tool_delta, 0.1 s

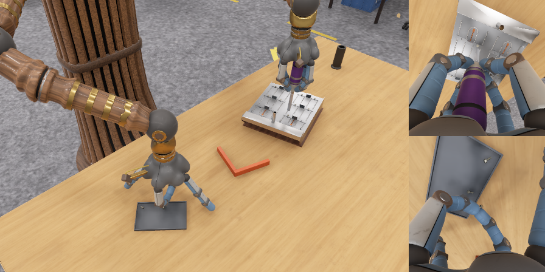R -103 843 648, 0 100 0, 30 0 95, 0, tips 0 -7 163, 133 0 168, 0 7 163, -132 0 169. L 304 679 998, 5 100 -3, -82 2 -57, 19, tips 0 20 177, 21 0 177, 0 -18 177, -17 0 178. Base. Camera 1630, 0 68 74, 100 0 0

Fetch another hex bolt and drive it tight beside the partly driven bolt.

R507500501500501536500t500501498i499500501m500498498r494500495 L500500499500500500485t503487492i467498476m505527482r519497489 B500500500
